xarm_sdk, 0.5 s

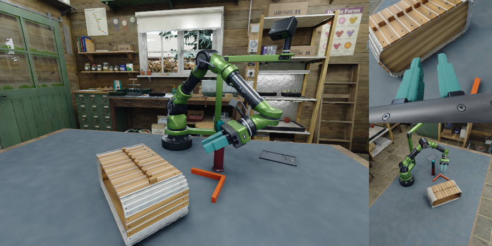R 357 179 154, 24 -87 -44, -96 -27 0, 24. Camera 864 198 366, -95 -17 -26, -18 98 0
arm.set_servo_cartesian([356.5, 179.5, 154.2, 179.9, -64.1, -74.5])
arm.set_gripper_position(218)

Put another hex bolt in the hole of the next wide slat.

arm.set_servo_cartesian([300.1, 278.1, 130.9, 179.9, -51.3, -68.4])
